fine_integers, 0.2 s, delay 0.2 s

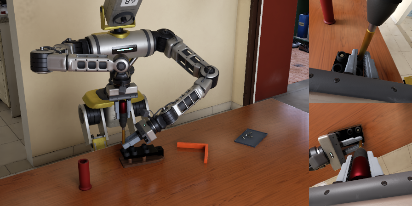R 406 -126 203, 0 0 -100, -11 -99 0, 32. L 407 -121 73, -10 -88 -47, -99 11 0, 15. Base. Camera 1903 -668 916, -84 38 -39, 41 91 0
40647,-12558,20282,-31368,1665,-37,3190,40665,-12058,7304,14554,-16260,8811,1481,0,0,0

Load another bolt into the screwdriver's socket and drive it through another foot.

40721,-12541,25798,-31345,1672,30,2159,40742,-11406,7913,14607,-16297,8769,1472,-4,0,1
